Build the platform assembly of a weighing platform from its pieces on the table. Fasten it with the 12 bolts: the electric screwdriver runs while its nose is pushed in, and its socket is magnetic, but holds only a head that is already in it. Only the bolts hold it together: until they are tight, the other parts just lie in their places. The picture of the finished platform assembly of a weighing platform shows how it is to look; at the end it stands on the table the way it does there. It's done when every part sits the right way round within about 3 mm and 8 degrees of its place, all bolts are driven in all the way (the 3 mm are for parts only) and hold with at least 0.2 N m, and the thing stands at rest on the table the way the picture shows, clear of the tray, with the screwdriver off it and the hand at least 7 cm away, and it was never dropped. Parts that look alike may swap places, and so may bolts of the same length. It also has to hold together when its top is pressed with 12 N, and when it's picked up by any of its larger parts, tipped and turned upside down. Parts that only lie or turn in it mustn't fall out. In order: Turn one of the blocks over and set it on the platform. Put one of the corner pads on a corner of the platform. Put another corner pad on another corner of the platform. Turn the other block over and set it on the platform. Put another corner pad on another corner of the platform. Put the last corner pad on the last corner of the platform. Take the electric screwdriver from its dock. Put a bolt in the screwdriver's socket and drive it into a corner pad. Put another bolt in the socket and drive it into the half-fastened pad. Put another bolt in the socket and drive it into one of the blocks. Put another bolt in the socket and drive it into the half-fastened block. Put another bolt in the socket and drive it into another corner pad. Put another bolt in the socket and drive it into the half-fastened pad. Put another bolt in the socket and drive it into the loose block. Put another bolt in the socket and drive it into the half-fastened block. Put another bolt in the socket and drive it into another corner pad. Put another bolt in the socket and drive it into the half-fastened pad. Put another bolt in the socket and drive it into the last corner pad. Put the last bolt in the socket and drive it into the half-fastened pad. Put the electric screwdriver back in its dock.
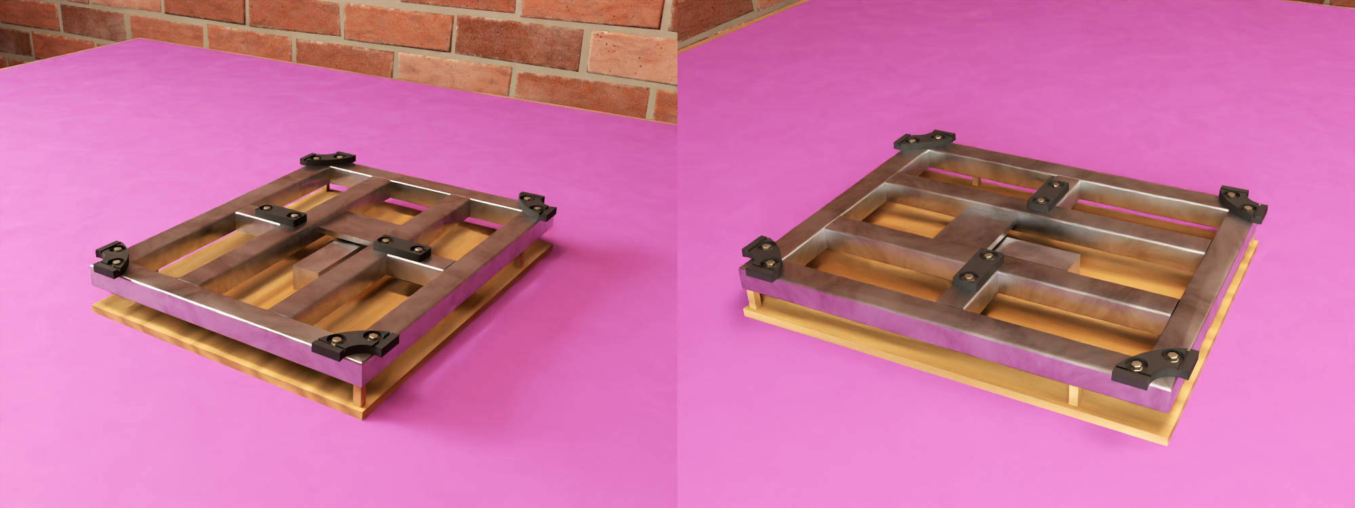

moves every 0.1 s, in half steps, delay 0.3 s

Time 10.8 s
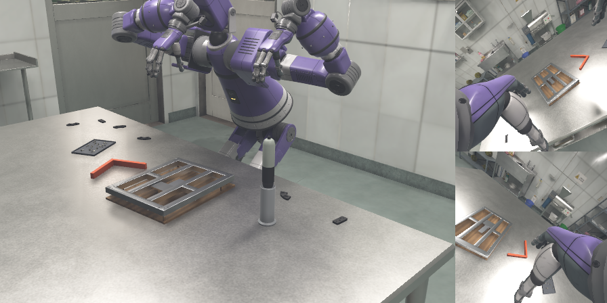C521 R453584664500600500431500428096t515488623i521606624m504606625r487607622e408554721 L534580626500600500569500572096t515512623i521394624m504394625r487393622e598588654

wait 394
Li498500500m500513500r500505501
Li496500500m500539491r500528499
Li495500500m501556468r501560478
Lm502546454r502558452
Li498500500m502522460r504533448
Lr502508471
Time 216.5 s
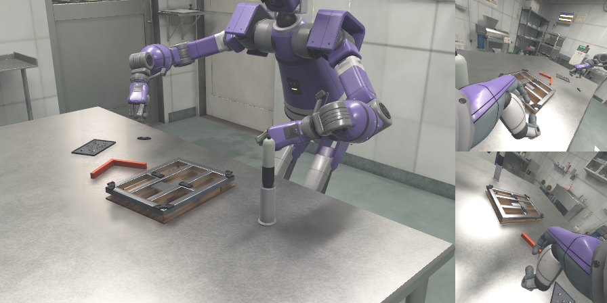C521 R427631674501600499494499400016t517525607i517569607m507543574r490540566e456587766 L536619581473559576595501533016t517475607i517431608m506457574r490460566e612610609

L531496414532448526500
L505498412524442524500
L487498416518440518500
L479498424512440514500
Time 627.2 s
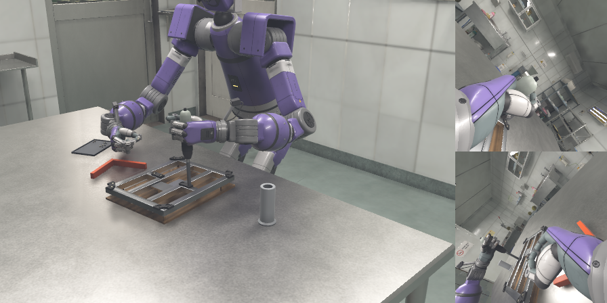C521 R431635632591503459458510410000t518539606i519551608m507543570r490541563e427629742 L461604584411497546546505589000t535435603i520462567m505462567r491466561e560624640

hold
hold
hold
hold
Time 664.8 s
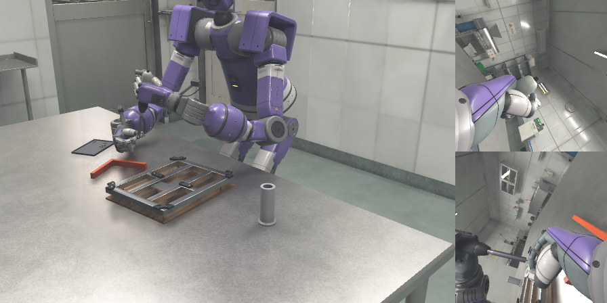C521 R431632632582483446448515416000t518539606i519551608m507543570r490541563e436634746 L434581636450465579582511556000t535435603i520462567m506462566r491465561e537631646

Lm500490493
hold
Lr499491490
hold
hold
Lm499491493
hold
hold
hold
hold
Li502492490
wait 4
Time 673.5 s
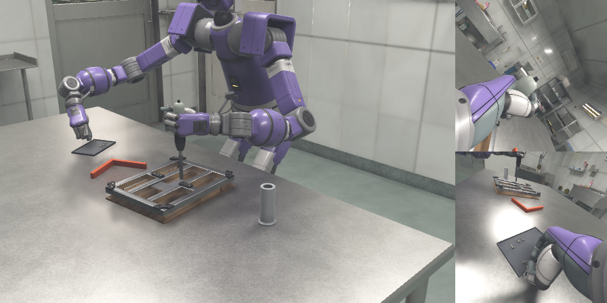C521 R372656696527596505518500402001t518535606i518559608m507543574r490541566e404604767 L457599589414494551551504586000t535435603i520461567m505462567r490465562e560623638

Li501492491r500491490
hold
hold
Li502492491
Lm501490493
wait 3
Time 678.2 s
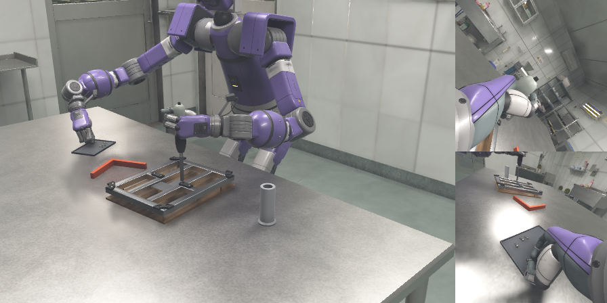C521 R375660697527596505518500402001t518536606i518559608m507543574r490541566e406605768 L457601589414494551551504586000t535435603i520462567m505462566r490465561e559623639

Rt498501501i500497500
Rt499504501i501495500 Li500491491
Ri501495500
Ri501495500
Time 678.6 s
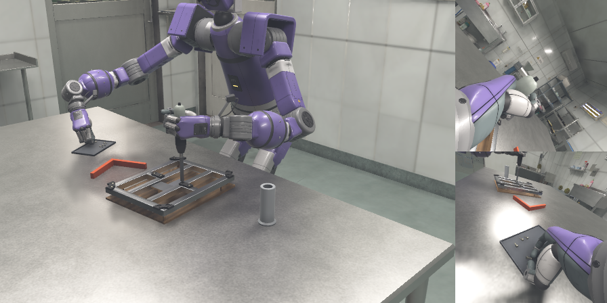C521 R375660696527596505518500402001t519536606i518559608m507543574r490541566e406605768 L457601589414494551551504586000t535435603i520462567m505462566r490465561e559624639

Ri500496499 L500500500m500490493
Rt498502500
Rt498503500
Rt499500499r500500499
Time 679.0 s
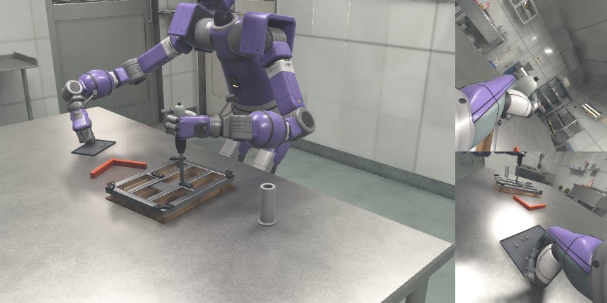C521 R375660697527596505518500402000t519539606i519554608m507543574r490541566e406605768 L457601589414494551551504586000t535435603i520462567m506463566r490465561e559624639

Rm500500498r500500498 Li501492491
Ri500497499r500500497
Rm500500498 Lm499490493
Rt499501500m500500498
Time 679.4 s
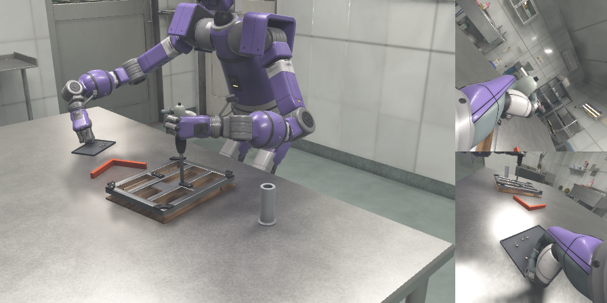C521 R375660696527596505518500402000t519540606i519553608m507543574r490541566e406605768 L457601589414494551551504586000t535435603i520462567m506462566r490465561e559624639

hold
Rr500500499 Li502492490
hold
L500498500498500498500
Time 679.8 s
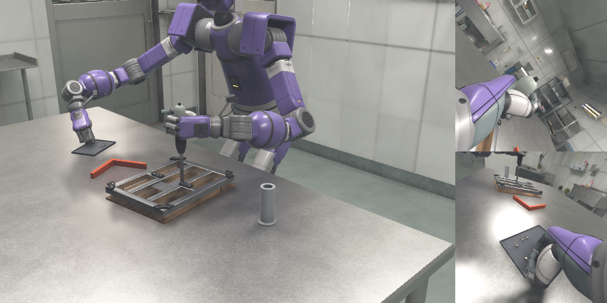C521 R375660696527596505518500402000t519539606i519552608m507543571r490541563e406605768 L457601589414494551551504586000t535435603i520462567m505462566r490465561e559624639

hold
Lr500491491
hold
Li501491491m501491492
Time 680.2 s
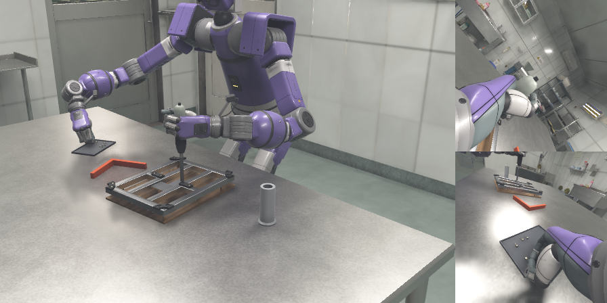C521 R375660696527596505518500402000t519539606i519552608m507543570r490541562e406605768 L457601589414494551551504586000t535435603i521462567m505462566r490465561e559624639

hold
hold
Lr499491491
hold
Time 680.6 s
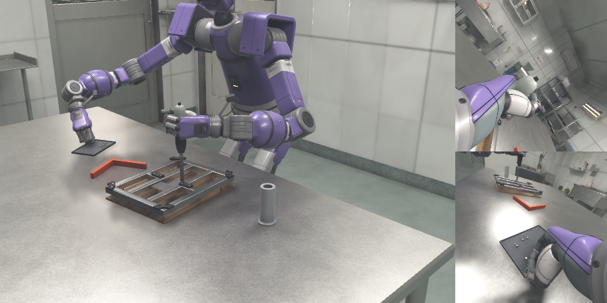C521 R375660696527596505518500402000t519539606i519552608m507543570r490541562e406605768 L457601589414494551551504586000t535435603i520462567m505462566r491465561e559624639

hold
Li500491491
Lm499490493
hold
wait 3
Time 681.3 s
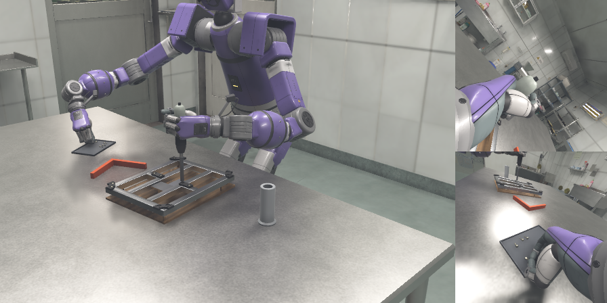C521 R375660696527596505518500402000t519539606i519552608m507543570r490541562e406605768 L457601589414494551551504586000t535435603i520462567m505462566r491465561e559624639

hold
Li501491491
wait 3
Lm501490493
Li502492491
R500496502 L498502500
R500482502e494486508 L498506500
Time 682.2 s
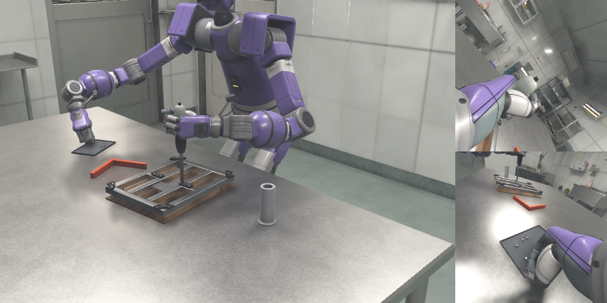C521 R375660696527596505518500402000t519539606i519552608m507543570r490541562e406605768 L457601589414494551551504586000t535435603i520462567m505462566r491465561e559624639

R504462496500500498500 L498510502
R510442486500502494500 L498514502r499491491
R524438470502506488500 L498516502
R539444449504510482500 L498512500500500498500m499491492
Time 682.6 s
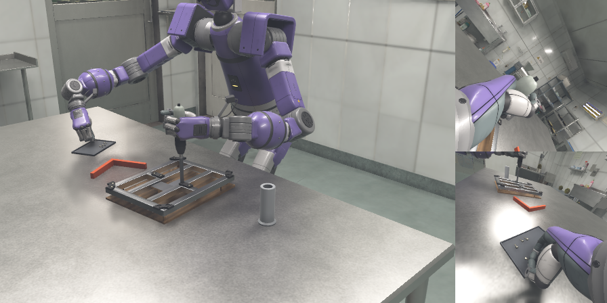C521 R375657697527596505518500402000t518539606i519552608m507543570r490541562e405604769 L457602589414494551551504586000t535435603i521462567m506462566r491465561e559624639

R551460435506514474500 L498510500
R557476431506518468500
R559484427505522462500 Li500491491
R559490427505524456500
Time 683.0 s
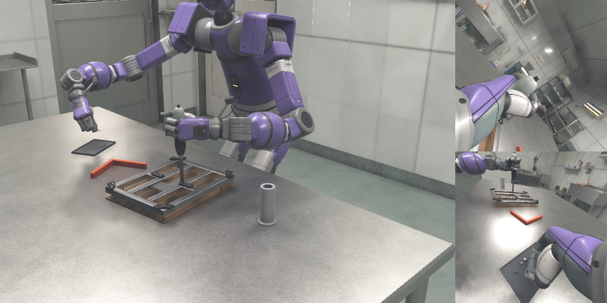C521 R382645688537593505513500401000t518539606i519552608m507543570r490541562e403602767 L456603590414496551551505586000t535435603i521462567m506462566r491465561e559624640

R559494427503526450500
R559496427501528450500 L500510498
R559496429499528450500e524534474 Lm500490493
R559496431495526452500
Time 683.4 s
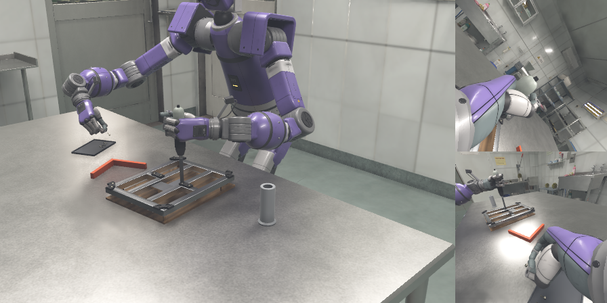C521 R395641673564577501497503400000t518539606i519551608m507543570r490541562e405606758 L456603590414496551551505586000t535435603i520462567m505463566r491465561e559624640

R563496427493528450500
R561496431491528452500
R561496433491524456500
R559498435491522460500
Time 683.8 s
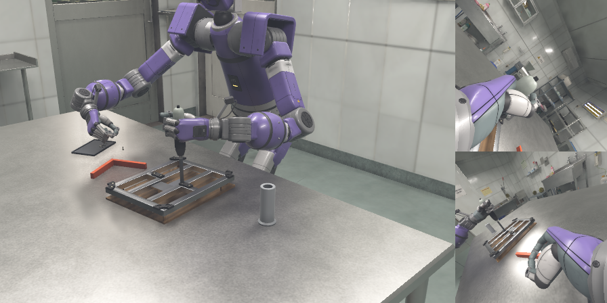C521 R409639657586548484479506403000t518539606i519551608m507543570r490541562e410614751 L456604590414496551551505586000t535435603i520461567m505462566r491465561e559624640

R553498441492520466500 L500510500
R545498451492516476500
R539498457492512482500e532520484
R530498468496508488500
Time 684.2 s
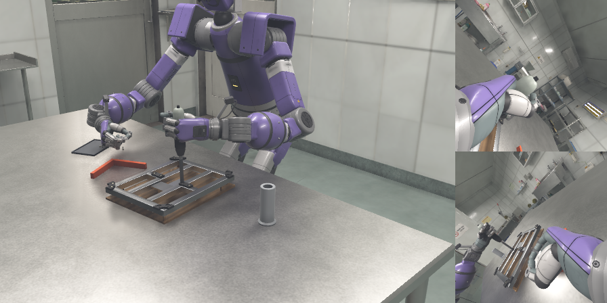C521 R422637642593517466465510407000t518539606i519551608m507543570r490541562e420624746 L456604589414496551551505586000t535435603i520461567m505462566r491465561e559624640

R520500476498504492500 Li501492490
R510500488
L502510500
hold
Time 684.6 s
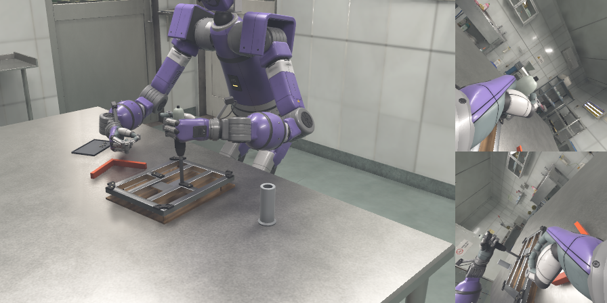C521 R430635633591504459459510409000t518539606i519551608m507543570r490541562e427628743 L456604590414496551551505586000t535435603i520461567m505462566r491465561e559624640

hold
hold
hold
hold
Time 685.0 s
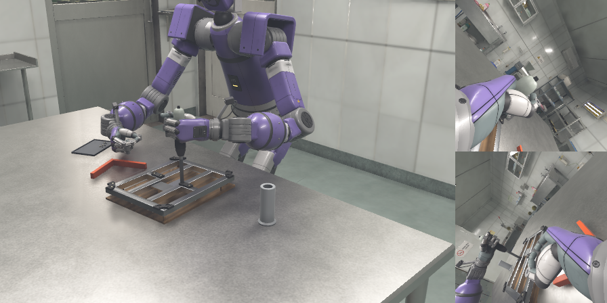C521 R431635632591503459459510410000t518539606i519551608m507543570r490541562e428629742 L456604590414496551551505586000t535435603i520462567m505462566r491465561e559624640

hold
L500510498
hold
hold
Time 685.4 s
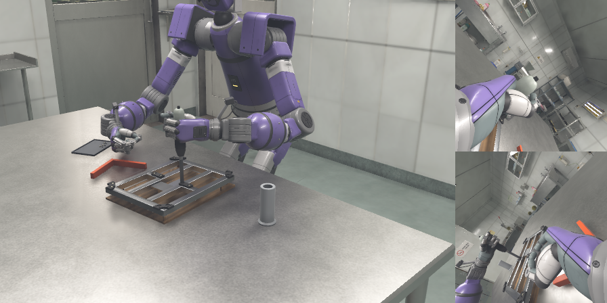C521 R431635632591503459459510410000t518539606i519551608m507543570r490541562e428629742 L456604590414496551551505586000t535435603i520462567m505462566r491465561e559624640

Lr498491491
hold
hold
Lr499491491
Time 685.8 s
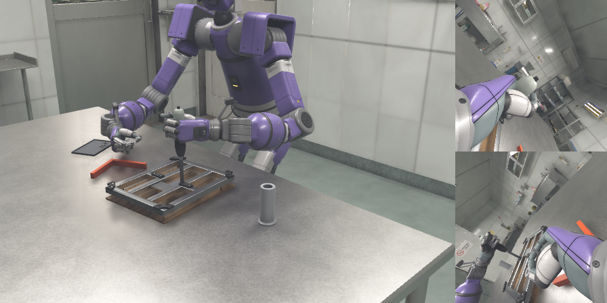C521 R431635632591503459459510410000t518539606i519551608m507543570r490541562e428629742 L456604590414496551551505586000t535435603i520462567m505462566r491465561e559624640

Lm500491492
hold
Li501491491
hold
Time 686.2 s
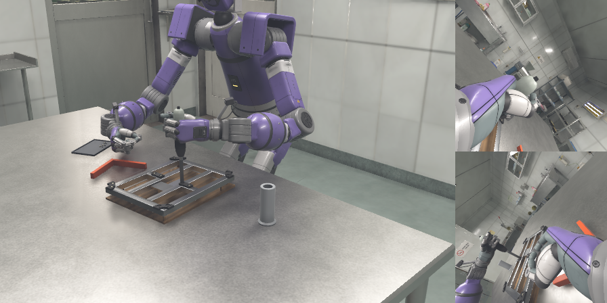C521 R431635632591503459459510410000t518539606i519551608m507543570r490541562e428629742 L456604590414496551551505586000t535435603i520462567m505462566r490466561e559624640

hold
Lr500491491
hold
hold
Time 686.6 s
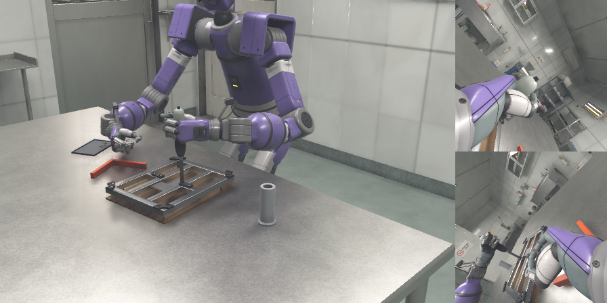C521 R431635632591503459459510410000t518539606i519551608m507543570r490541562e428629742 L456604590414496551551505586000t535435603i520462567m506462566r490466561e559624640

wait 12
Lr499491491
hold
Li501492490
Lm499490493
hold
hold
hold
hold
hold
hold
hold
Lm500491492
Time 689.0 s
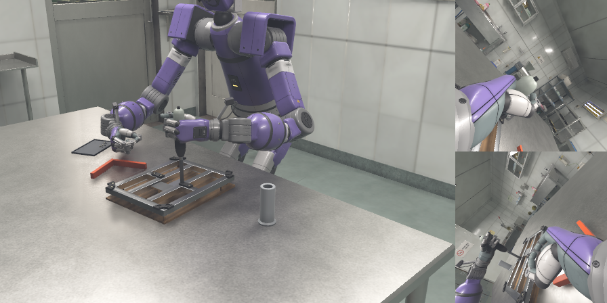C521 R431635632591503459459510410000t518539606i519551608m507543570r490541562e428629742 L456604590414496551551505586000t535435603i520462567m505462566r491466561e559624640

hold
hold
hold
hold
hold
hold
hold
Lm500490493
hold
hold
hold
hold
hold
Li501491491
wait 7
Lm500491492
hold
hold
hold
hold
Lr498491492
hold
hold
Lr499491491
hold
hold
hold
hold
Lr500491491
Li500492490
hold
hold
hold
hold
hold
Li501492490r499491490
hold
hold
hold
hold
hold
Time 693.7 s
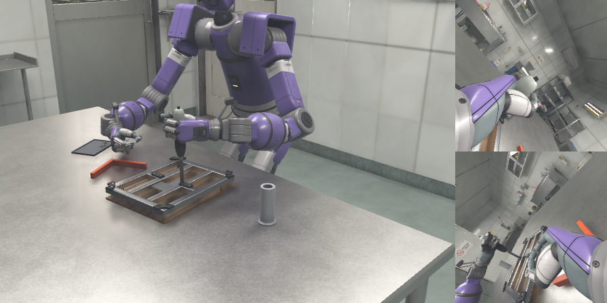C521 R431635632591503459459510410000t518539606i519551608m507543570r490541562e428629742 L456604590414496551551505586000t535435603i520462567m506462566r491466561e559624640

hold
hold
hold
hold
hold
Li501491491r499491491
hold
Lm499490493
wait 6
Lm500490493
hold
hold
Lm500491492
hold
hold
hold
hold
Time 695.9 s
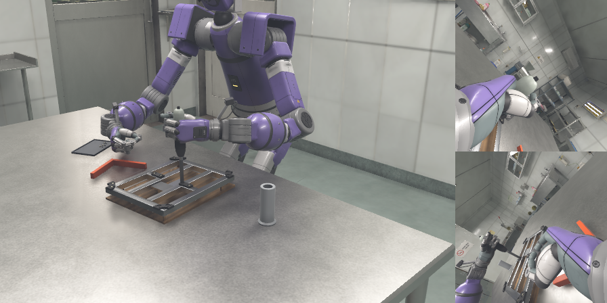C521 R431635632591503459459510410000t518539606i519551608m507543570r490541562e428629742 L456604590414496551551505586000t535435603i520461567m505462566r490466561e559624640

Li501492490
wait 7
Lr500491492
hold
hold
hold
Lr499491491
hold
hold
Lm500490493
hold
hold
hold
hold
hold
Li501491491
hold
hold
hold
hold
hold
Lm500491492
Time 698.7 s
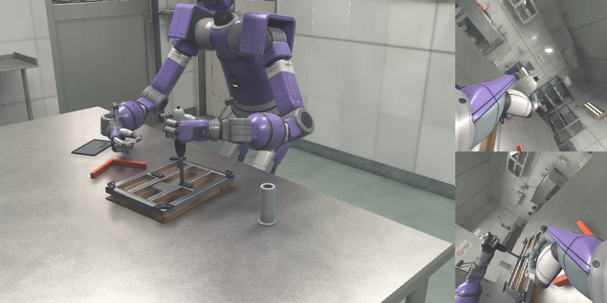C521 R431635632591503459459510410000t518539606i519551608m507543570r490541562e428629742 L456604590414496551551505586000t535435603i520461567m506462566r491465561e559624640

hold
Lr499491490
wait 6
Lr498491492
hold
hold
hold
Lr499491492
hold
hold
Li500492490
Lr500491491
Lm499490493
hold
hold
hold
Li501492490
hold
Lr499491492
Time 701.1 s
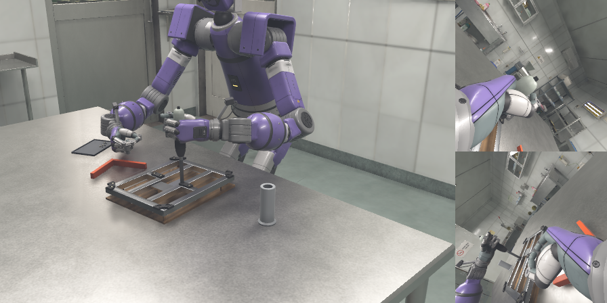C521 R431635632591503459459510410000t518539606i519551608m507543570r490541562e428629742 L456604590414496551551505586000t535435603i520462567m505462567r491466561e559624640

Lm500491492
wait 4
L502502498
L504494498
L504488498
L502480498e508492492
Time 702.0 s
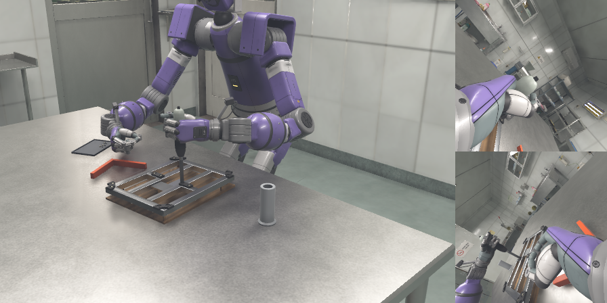C521 R431635632591503459459510410000t518539606i519551608m507543570r490541562e428629742 L456604590414496551551504586000t535435603i520462567m505462566r490465561e559624640

L500458500i501491491r500491491
L498442506500504500500
L494432518500510504500
L488426530500514506500
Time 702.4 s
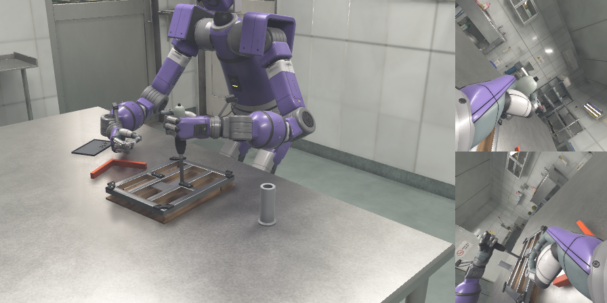C521 R431636632591503459459510410000t518539606i519551608m507543570r490541562e428629742 L457601589414495551551504586000t535435603i520462567m505462566r490465561e560624639

L479428546502522510500e486486478
L473434560502530514500r499491490
L469448568504536516500m501490493
L465456570508540518500
